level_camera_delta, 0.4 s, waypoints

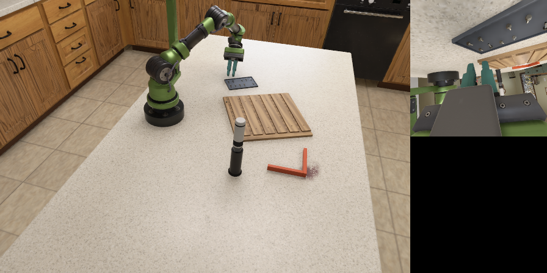R 132 714 1291, -16 66 -73, 98 0 -21, 14. Camera 772, 1 66 75, 100 -1 0

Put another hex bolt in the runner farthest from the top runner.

R509514520484464501500
